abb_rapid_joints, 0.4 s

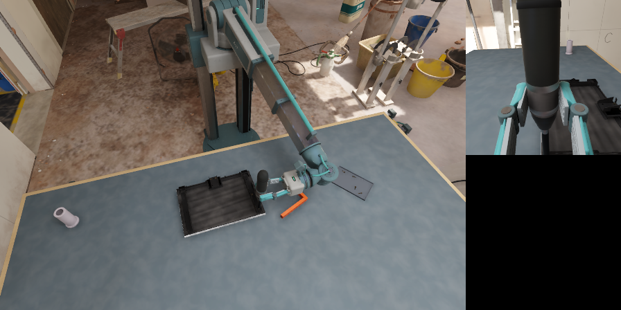R joints -10 72 169 169 -86 -99 -72, 798 -95 172, 0 -100 -2, -100 0 0, 34. Torso joints 690. Base. Camera 1177 -277 909, -59 14 -79, 27 96 -3
MoveAbsJ [-10.2,72.2,168.8,168.8,-85.8,-99.2,-71.7], vmax, fine, tool0;
g_MoveTo 33.7;
Set_torso [690.0];
Set_base [0.0,0.0,0.0];

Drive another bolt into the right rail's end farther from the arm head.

MoveAbsJ [-10.1,71.0,171.8,171.9,-85.7,-99.0,-70.5], vmax, fine, tool0;
g_MoveTo 0.0;
